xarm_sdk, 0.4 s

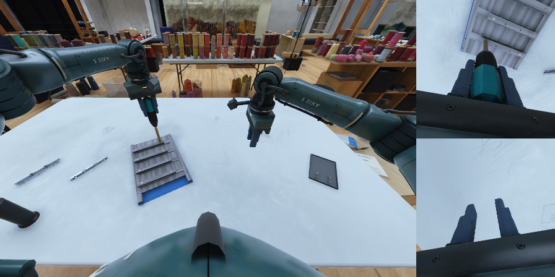R 479 -156 153, -1 0 -100, 100 0 -1, 30. L 601 232 197, 0 0 -100, -57 82 0, 33. Base. Head 0 42. Camera 112 0 490, 74 0 -67, 0 -100 0
right.set_servo_cartesian([479.4, -156.4, 152.8, -179.5, 0.2, 90.1])
right.set_gripper_position(229)
left.set_servo_cartesian([601.3, 231.7, 197.0, 179.9, 0.0, -145.4])
left.set_gripper_position(258)
base.move(0.0, 0.0, 0.0)
head.move(0.1, 42.0)

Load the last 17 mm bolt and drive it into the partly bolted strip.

right.set_servo_cartesian([479.8, -156.3, 152.6, -179.5, 0.2, 90.1])
left.set_servo_cartesian([601.4, 231.8, 191.9, 180.1, -0.2, -145.4])
left.set_gripper_position(2)
